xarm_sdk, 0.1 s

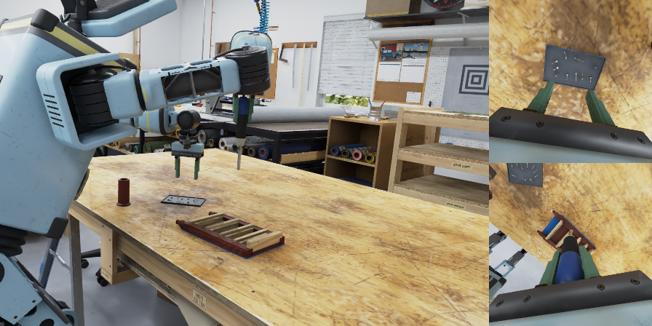R 539 -185 342, -1 0 -100, 87 -49 -1, 32. L 553 116 98, 0 1 -100, -63 78 0, 59. Base. Camera -310 -1119 447, 67 72 -19, 74 -67 6
right.set_servo_cartesian([538.8, -185.0, 341.6, -179.5, 0.0, 60.6])
right.set_gripper_position(247)
left.set_servo_cartesian([552.6, 115.5, 97.9, 179.9, 0.4, -140.9])
left.set_gripper_position(460)
base.move(0.0, 0.0, 0.0)

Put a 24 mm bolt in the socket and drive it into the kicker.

right.set_servo_cartesian([538.6, -184.9, 342.7, -179.6, 0.0, 60.6])
right.set_gripper_position(0)
left.set_servo_cartesian([551.0, 115.7, 96.4, 179.9, 0.4, -149.4])
left.set_gripper_position(169)
base.move(0.0, 0.1, 0.0)
